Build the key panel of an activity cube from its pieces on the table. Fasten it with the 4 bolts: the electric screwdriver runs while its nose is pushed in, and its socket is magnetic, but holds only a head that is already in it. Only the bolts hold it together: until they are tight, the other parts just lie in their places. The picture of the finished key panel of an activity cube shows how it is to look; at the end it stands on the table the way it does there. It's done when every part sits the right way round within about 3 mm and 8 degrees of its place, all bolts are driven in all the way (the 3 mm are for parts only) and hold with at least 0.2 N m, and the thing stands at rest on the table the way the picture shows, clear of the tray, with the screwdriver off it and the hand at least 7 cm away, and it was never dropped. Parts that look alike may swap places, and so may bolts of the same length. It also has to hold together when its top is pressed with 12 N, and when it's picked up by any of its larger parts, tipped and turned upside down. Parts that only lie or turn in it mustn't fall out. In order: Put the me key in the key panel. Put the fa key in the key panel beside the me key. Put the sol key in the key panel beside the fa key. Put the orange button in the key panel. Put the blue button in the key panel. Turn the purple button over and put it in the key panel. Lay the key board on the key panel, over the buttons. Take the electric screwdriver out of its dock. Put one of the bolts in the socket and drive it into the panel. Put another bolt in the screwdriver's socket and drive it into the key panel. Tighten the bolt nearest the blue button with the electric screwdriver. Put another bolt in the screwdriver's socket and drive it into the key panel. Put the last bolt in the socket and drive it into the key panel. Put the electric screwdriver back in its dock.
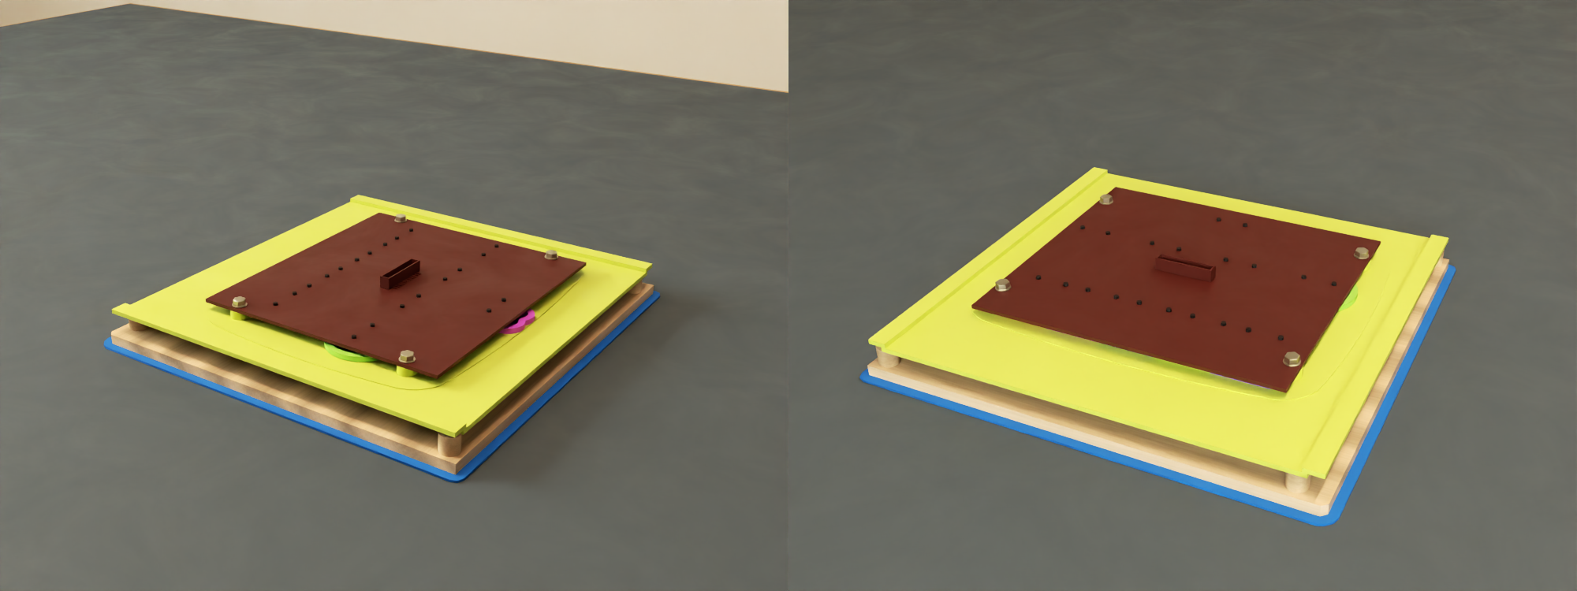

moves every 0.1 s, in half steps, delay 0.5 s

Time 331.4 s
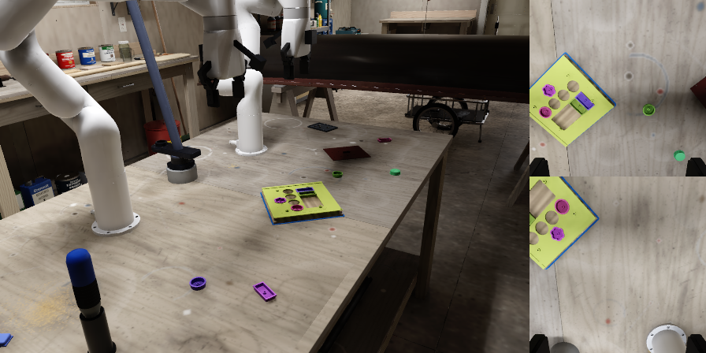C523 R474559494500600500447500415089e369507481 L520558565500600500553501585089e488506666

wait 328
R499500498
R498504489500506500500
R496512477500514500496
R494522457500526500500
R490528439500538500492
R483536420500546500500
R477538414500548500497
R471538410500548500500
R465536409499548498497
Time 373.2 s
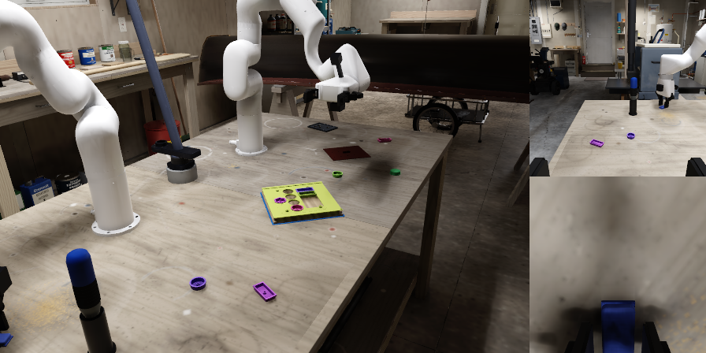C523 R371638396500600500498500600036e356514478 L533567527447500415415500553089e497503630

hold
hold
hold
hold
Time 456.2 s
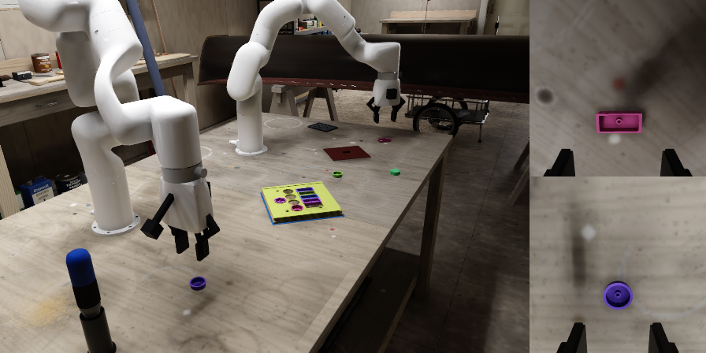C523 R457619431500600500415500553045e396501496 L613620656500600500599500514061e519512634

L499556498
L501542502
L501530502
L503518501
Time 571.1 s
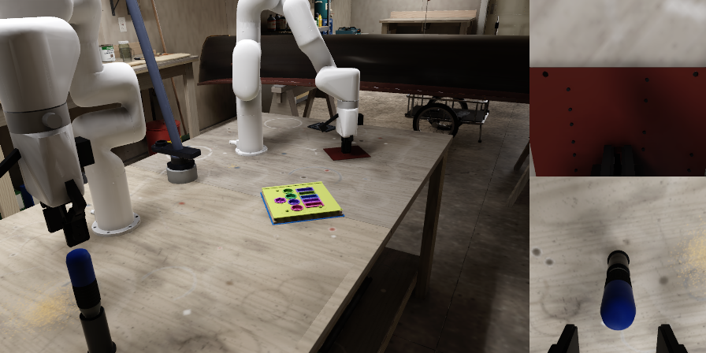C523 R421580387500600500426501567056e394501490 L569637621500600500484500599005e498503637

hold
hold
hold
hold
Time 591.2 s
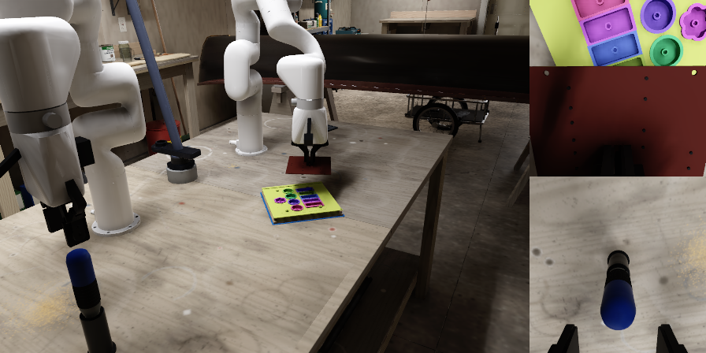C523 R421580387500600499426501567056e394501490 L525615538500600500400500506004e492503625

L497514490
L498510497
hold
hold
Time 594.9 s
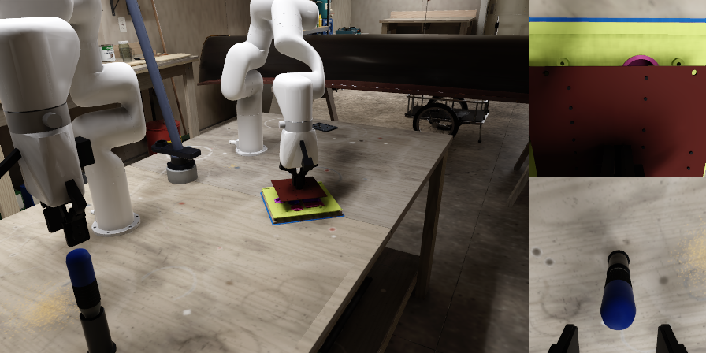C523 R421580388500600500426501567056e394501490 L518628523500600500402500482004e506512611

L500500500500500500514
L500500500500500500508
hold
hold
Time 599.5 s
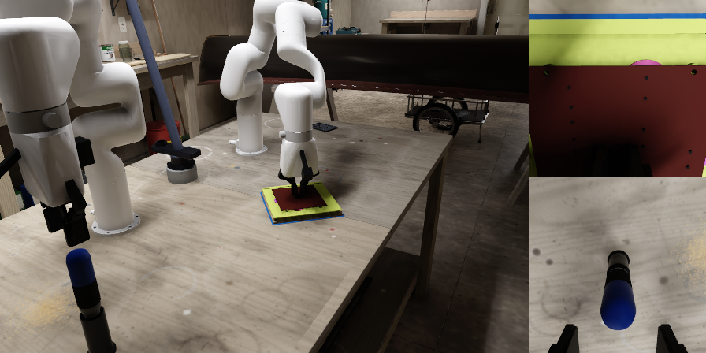C523 R421580387500600500426501567056e394501490 L518632523500600500401500483014e507513610

L516490583504496502500
L517496592504496502500
L520500602504494502500
L524498600503494501500
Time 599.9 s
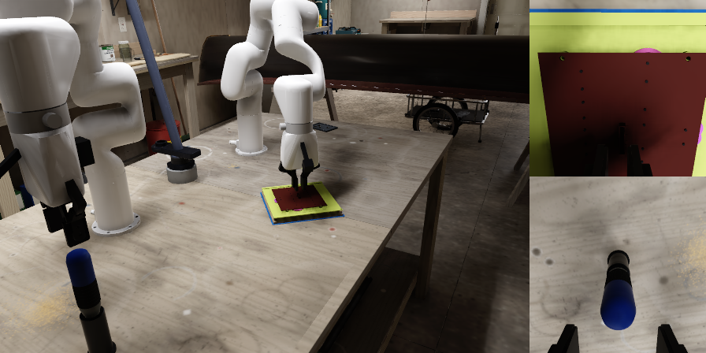C523 R421581387500600500426500567056e394501490 L519626527500600500402500482014e503509615

L529500601504494502500
L537500592504494502500
L550500589504492502500
L556500581504494502500
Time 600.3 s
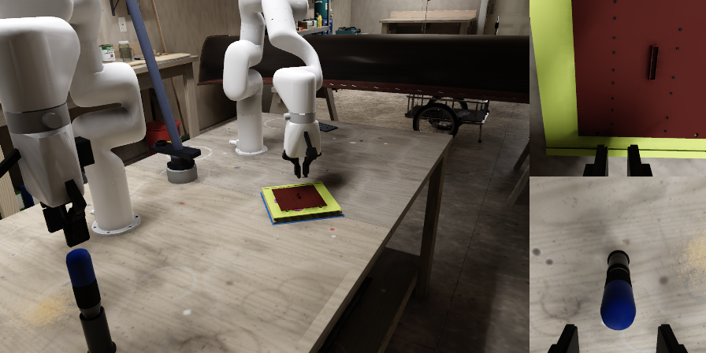C523 R421580387500600500426501567056e394501490 L522625546499600502402499479014e492503625

L568500576505492501500
L566500570505494501500
L570500575504494502500
L567500579503496501503
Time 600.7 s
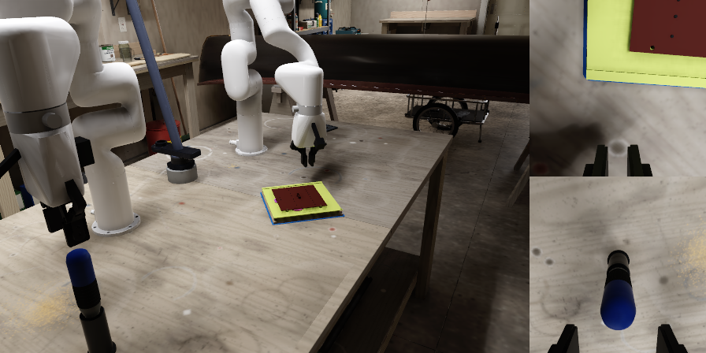C523 R421581387500600500426501567056e394501490 L530625566497600504403498474014e481501631

L566500584504494500503
L558498587504496500503
L551498586503496501500
L546498591503496501496
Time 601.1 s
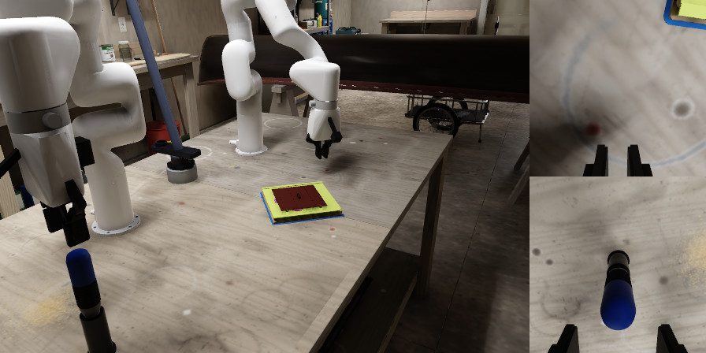C523 R421580388500600500426501567056e394501490 L544625582495600507405498470014e482501633

L539498595503496501500
L531498596503496501500
L525500599503496501500
L520502597503496501500
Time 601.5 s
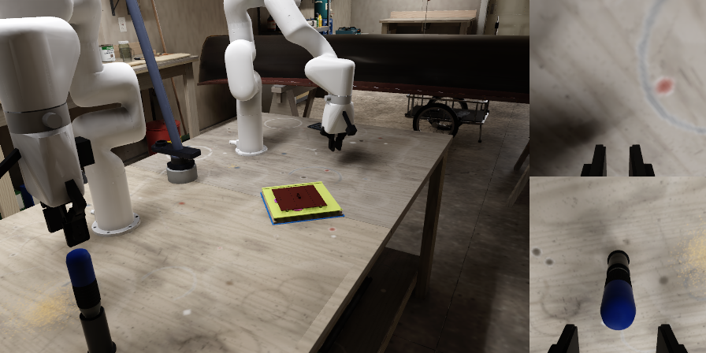C523 R421580387500600500426501567056e394501490 L557624601495599509406498467017e485501635

L515500600504496500500
L509500602504496500500
L501500601503496501500
L495500603503496501500
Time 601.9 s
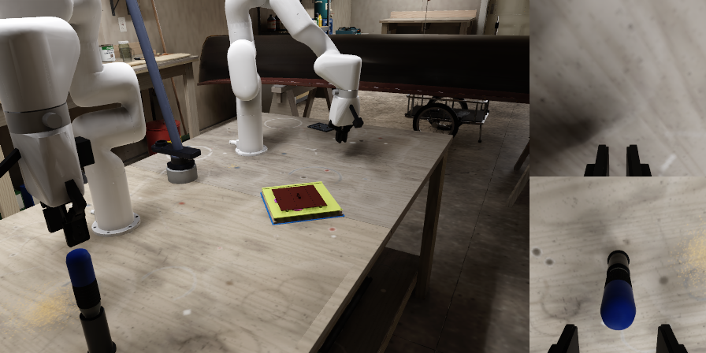C523 R421580387500600500426501567056e394501490 L565624621494599510407498464013e486501637

L491498603503496501500
L486496603503496501500
L478498601504496500500
L470500599504494500500
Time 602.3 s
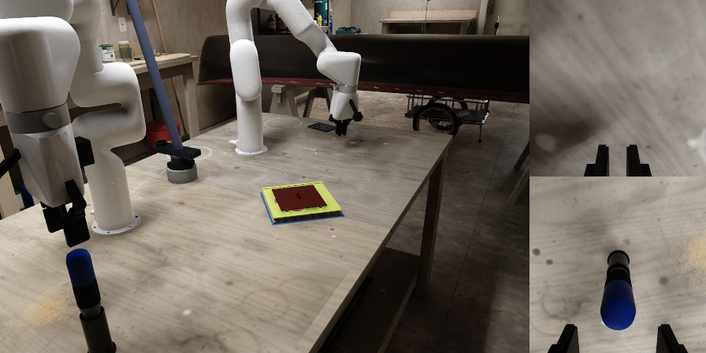C523 R421580387500600500426501567056e394501490 L567624643493599512408498461013e486501639

L464500600504494500500
L462500597504494500500
L461500595505494501500
L462500597504494502500
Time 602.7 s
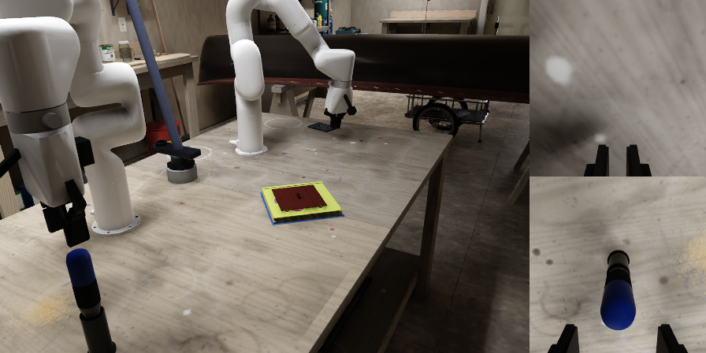C523 R421580387500600500426501567056e394501490 L564624665492599513409498458013e485501641

L473498597505494501500
L485500597505492501500
L498502592504494500500
L505504588504494500500
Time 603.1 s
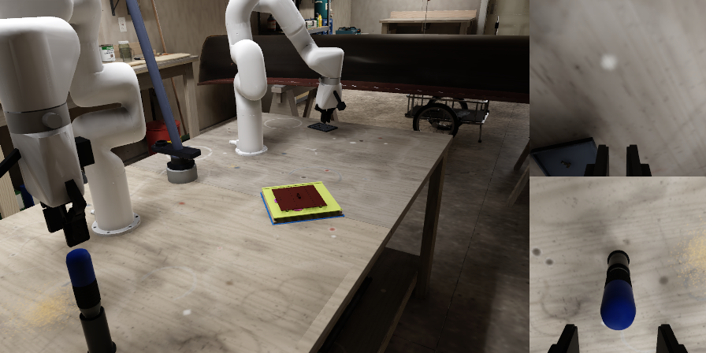C523 R421580387500600500426501567056e394501490 L555624686491598516411499454013e484501644

L508506565
L505510548503498501500
L503508526
L502506508
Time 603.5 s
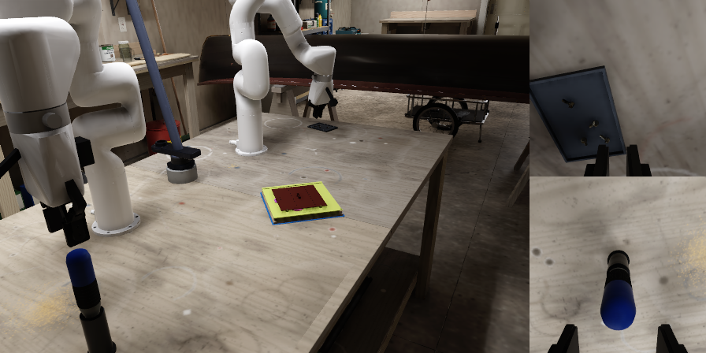C523 R421580387500600500426501567056e394501490 L552624707490598518414500450013e489502648

L501502502
hold
hold
hold
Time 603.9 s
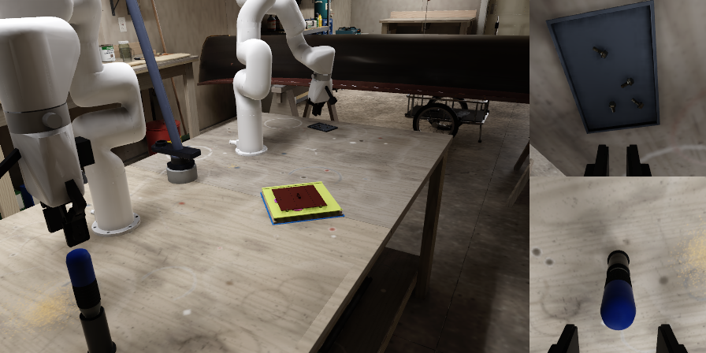C523 R421580387500600500426500567056e394501490 L553626718489597519414500448013e496503652

hold
hold
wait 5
R500506500500500500503
R501516502
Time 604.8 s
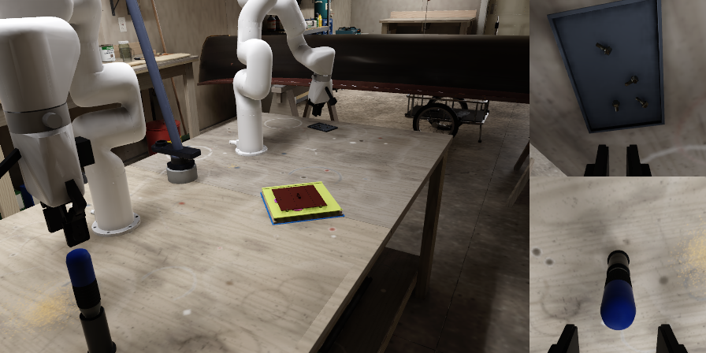C523 R421580388500600500426501567056e394501490 L553626718489597520414501448013e496503652

R502534503500500500496
R504552502
R505568504500500500490
R503570505
R502560503
R501546502500500500500
R500532500
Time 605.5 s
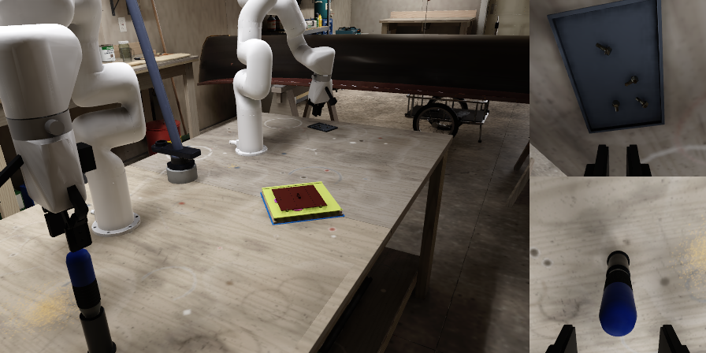C523 R422585388500600499426501567057e395501489 L553626718489597520414501448013e496503652

R500518500
R500508500500500500503
R500502500500500500503
R502500499500500500503
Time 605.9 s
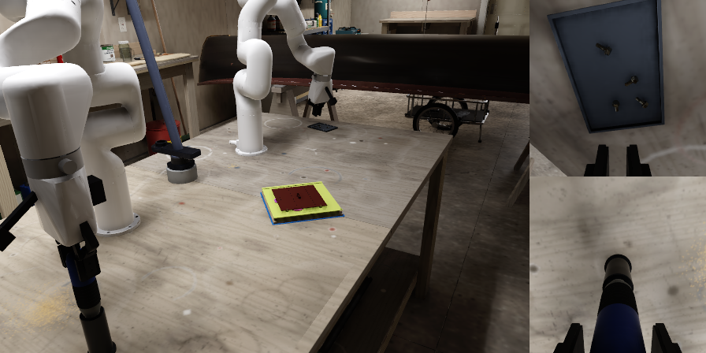C523 R422599388500600500426500567049e397502485 L553626718489597520414501448013e496503652

R500500500500500500503
R500500500500500500496
hold
hold
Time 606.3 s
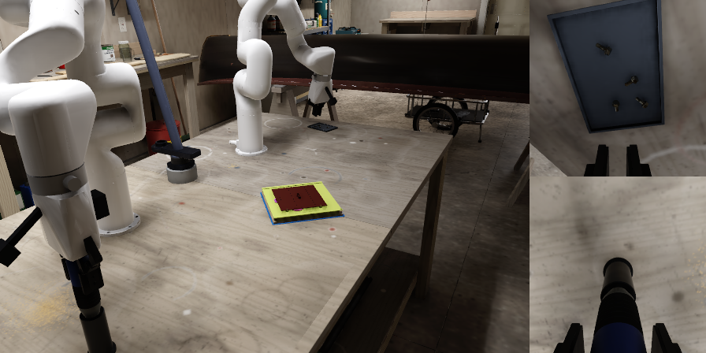C523 R422603389500600500426500567049e398502485 L553626718489597520414501448013e496503652

hold
hold
hold
hold
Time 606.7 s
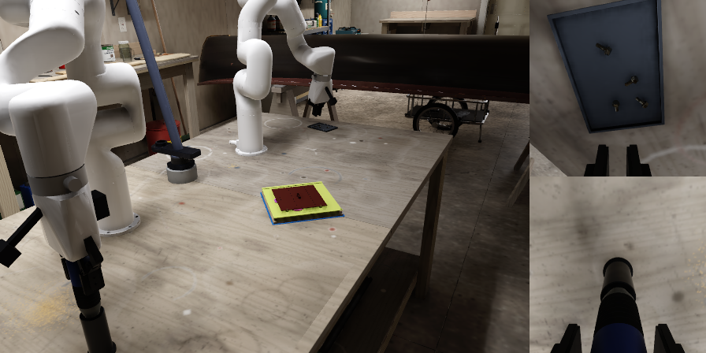C523 R423603388500600500426500567053e398502485 L553626718489597520414501448013e496503652

hold
hold
hold
hold
R500500500500500500472
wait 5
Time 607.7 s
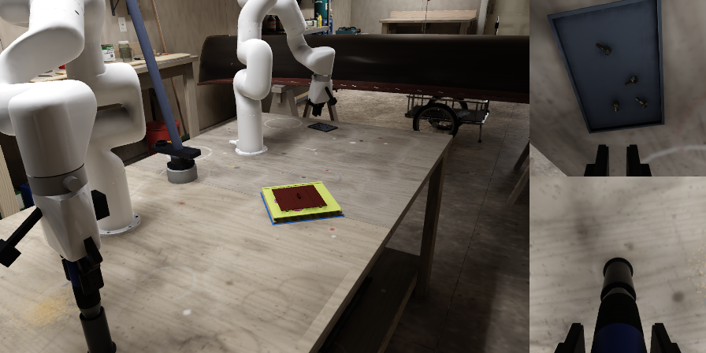C523 R423603388500600500426500567048e398502485 L553626718489597520414501448013e496503652

hold
hold
hold
hold
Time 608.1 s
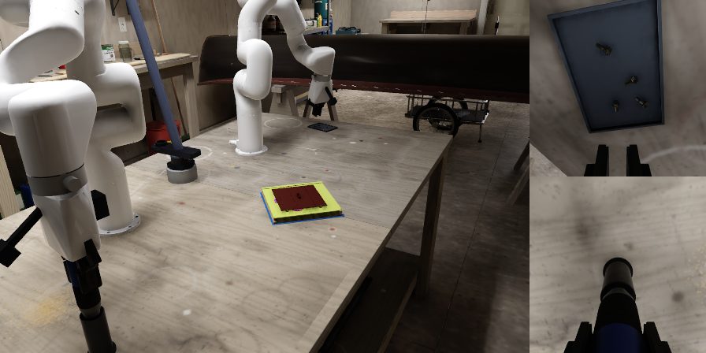C523 R422603388500600500426500567037e398502485 L553626718489597520414501448013e496503652

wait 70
R500498500
R500494500
R500484500
R500470500
R499454498
R499438498
R501428497
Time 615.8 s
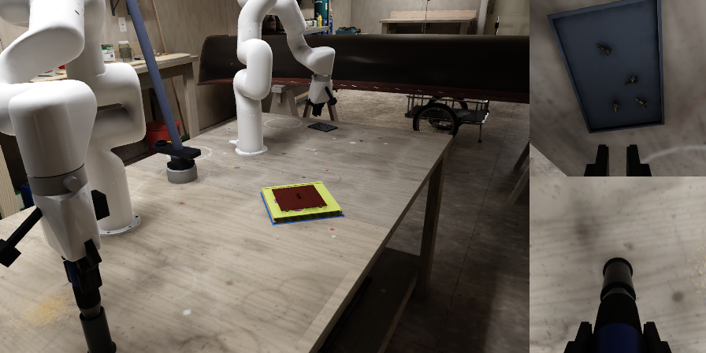C523 R422603388500600500426500567037e398502485 L553626718489597520414501448013e496503652

R502424499
R505426504500498500500
R508430509500496500500
R519446524500492500500
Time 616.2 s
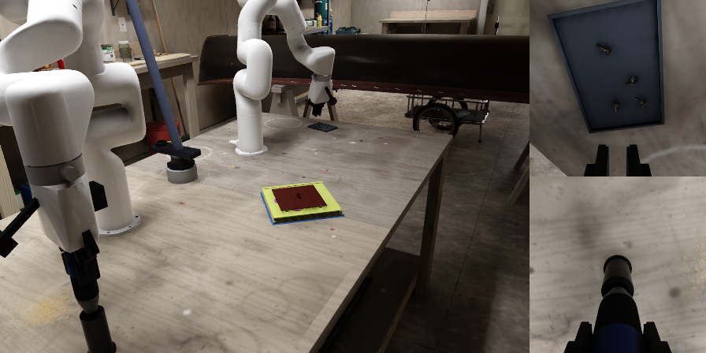C523 R422596389500600500426500567037e396502487 L553626718489597520414501448013e496503652

R528462537500486500500
R540482553500482500500
R545494562500478500500
R549498568500476500500
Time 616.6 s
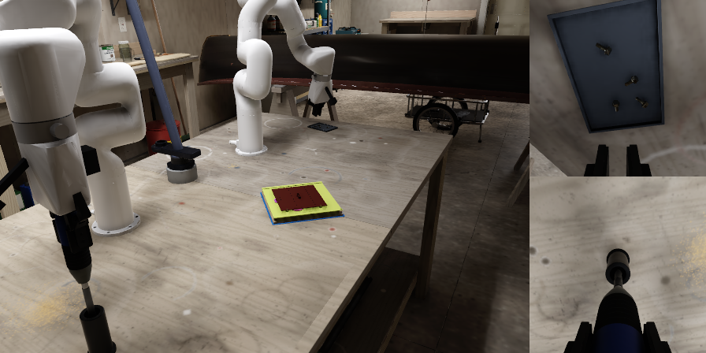C523 R423579390500600500425500566037e393501491 L553626718489597520414501448013e496503652

R549500571501476502500
R550500570501474502500
R550498570500474500500
R550500570502474499500
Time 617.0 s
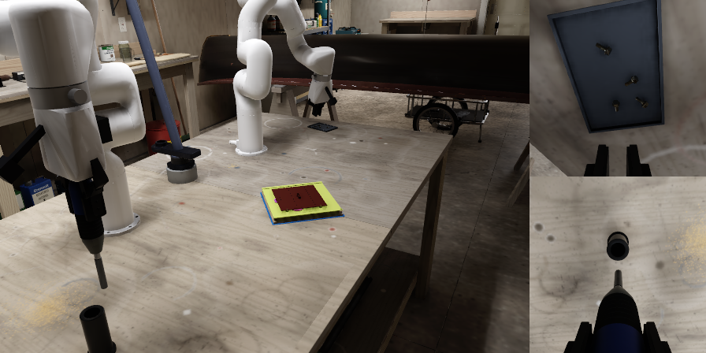C523 R429574398500600500419501558037e389501498 L553626718489597520414501448013e496503652

R549498568502476499500
R550500570502476499500
R553498571500476500500
R550500570500476500500
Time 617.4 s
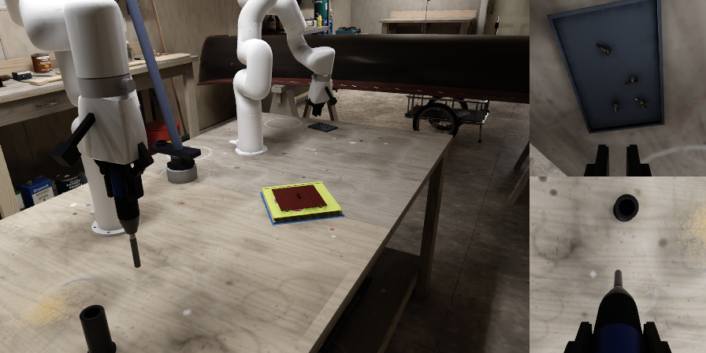C523 R440575413500600500409500541037e384501504 L553626718489597520414501448013e496503652

R549500568500476500500
R549500568500474500500
R550500570500474500500
R550500570502476499500
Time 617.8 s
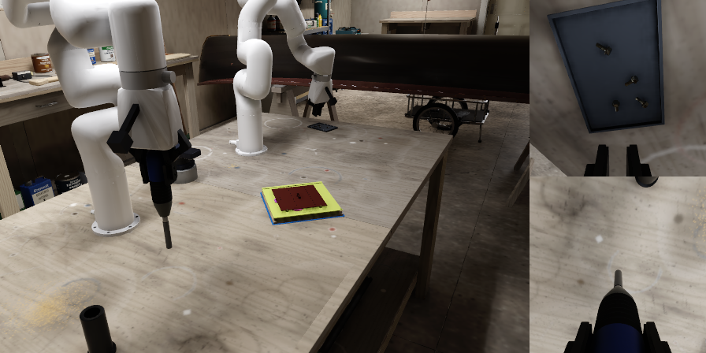C523 R451575428500600500403500524037e380502508 L553626718489597520414501448013e496503652

R552498569502476499500
R548500567500476500500
R550500566500476500500
R552500569500474500500
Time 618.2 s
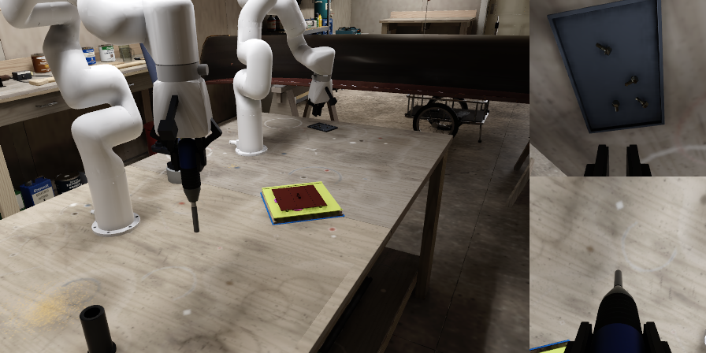C523 R462576443500600500400500506037e378502509 L553626718489597520414501448013e496503652

R550500570500474500500
R549500568500476500500
R548500569502476499500
R551498572502474499500
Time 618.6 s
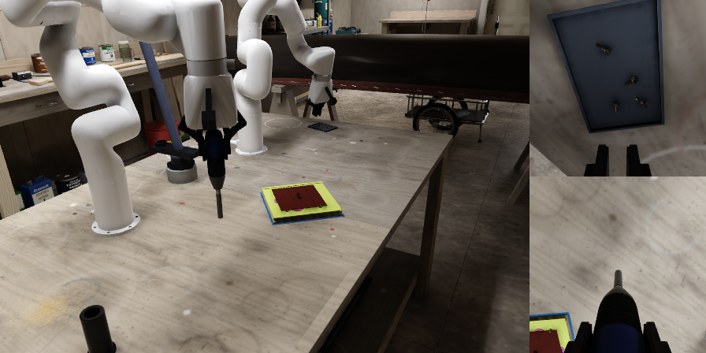C523 R472576458500600500401500488037e379502508 L553626718489597520414501448013e496503652

R551500572500476500500
R550502570500476500500
R551500572502474499500
R549498568502476499500
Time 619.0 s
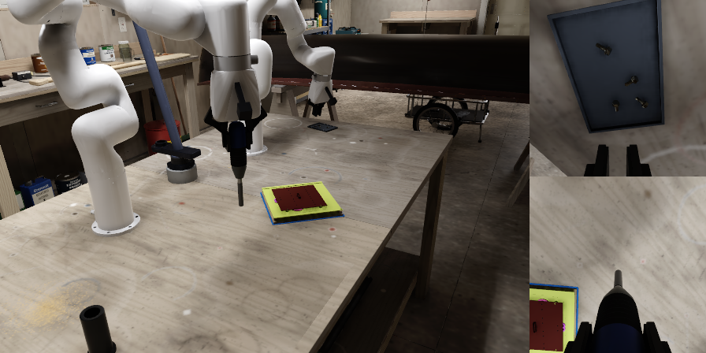C523 R483577473499600500405499470037e383501505 L553626718489597520414501448013e496503652

R550498570500476500500
R549500568499476498500
R550500570499474498500
R546500566500476500500
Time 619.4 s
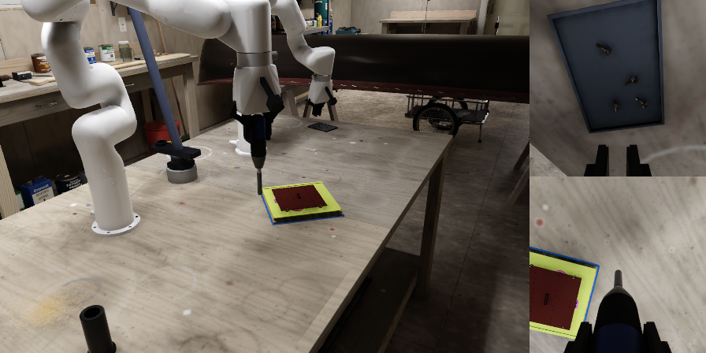C523 R494577488499600500412500452037e391501503 L553626718489597520414501448013e496503652

R542498559500478500500
R532498544502484499500
R523498531502490499500
R512498516
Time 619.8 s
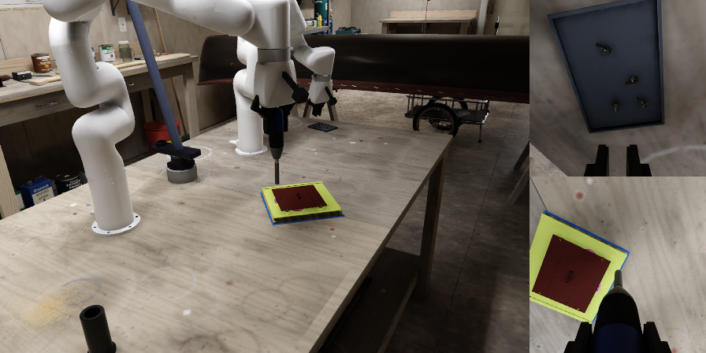C523 R505577503500600500422500437037e401501502 L553626718489597520414501448013e496503652

R506498506500498500500
hold
R499498498
hold
